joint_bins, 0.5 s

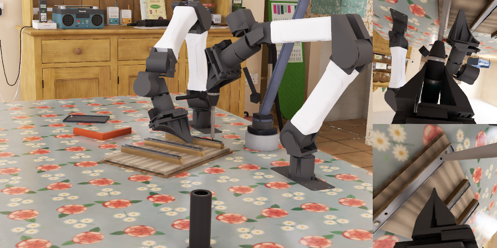R joints 40 11 119 37 61 37, 229 -24 36, -17 49 -86, -5 86 50, 0. L joints 68 -32 129 25 87 -1, 169 5 193, 27 -81 -53, 95 32 -1, 34. Camera 938 1542 473, -40 -89 -22, -92 40 2

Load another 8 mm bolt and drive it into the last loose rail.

128 128 128 128 128 128 0 128 127 132 125 128 128 82
